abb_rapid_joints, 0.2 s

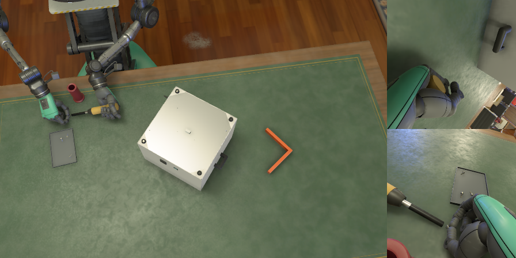R joints 8 34 -24 113 24 -54 46, 470 -124 -4, 3 41 -91, 100 -7 0, 0, tips 18 41 106, 19 54 107, 7 44 66, -10 42 58, -21 40 53. L joints 13 8 -43 99 132 64 44, 545 68 73, 99 -1 17, -16 -36 92, 0, tips 36 -63 103, 20 -36 70, 6 -34 70, -9 -33 63, -22 -32 60. Torso joints 244. Base. Camera 1095 311 1296, -36 5 -93, 14 99 0
T_ROB_R: MoveAbsJ [7.7,33.8,-24.4,113.1,24.3,-54.5,46.4], vmax, fine, tool0;
T_ROB_R: g_MoveTo 0.0;
T_ROB_R: Set_thumb [18.2,41.2,105.6];
T_ROB_R: Set_index [18.9,54.2,107.3];
T_ROB_R: Set_middle [6.6,44.4,66.0];
T_ROB_R: Set_ring [-10.0,41.6,58.4];
T_ROB_R: Set_little [-21.3,40.4,52.9];
T_ROB_L: MoveAbsJ [12.7,8.0,-42.7,99.5,132.1,64.5,43.8], vmax, fine, tool0;
T_ROB_L: g_MoveTo 0.0;
T_ROB_L: Set_thumb [35.9,-63.1,102.5];
T_ROB_L: Set_index [19.7,-35.7,70.2];
T_ROB_L: Set_middle [6.1,-34.4,69.6];
T_ROB_L: Set_ring [-9.3,-33.0,62.8];
T_ROB_L: Set_little [-21.6,-31.8,59.6];
Set_torso [244.4];
Set_base [0.0,0.0,0.0];

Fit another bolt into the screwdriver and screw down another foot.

T_ROB_R: MoveAbsJ [7.6,34.0,-24.2,113.2,24.5,-54.5,46.4], vmax, fine, tool0;
T_ROB_R: g_MoveTo 0.5;
T_ROB_R: Set_thumb [18.4,44.1,103.7];
T_ROB_R: Set_index [18.7,52.3,106.6];
T_ROB_R: Set_middle [6.5,44.5,65.4];
T_ROB_R: Set_ring [-10.1,41.5,58.2];
T_ROB_R: Set_little [-21.2,41.3,52.3];
T_ROB_L: MoveAbsJ [12.7,7.9,-42.6,99.2,132.4,64.3,43.9], vmax, fine, tool0;
T_ROB_L: Set_thumb [34.6,-65.2,101.5];
T_ROB_L: Set_index [21.0,-44.6,57.2];
T_ROB_L: Set_middle [6.4,-44.4,60.6];
T_ROB_L: Set_ring [-9.5,-41.9,55.6];
T_ROB_L: Set_little [-22.6,-40.8,48.5];
Set_base [0.0,-0.2,0.0];
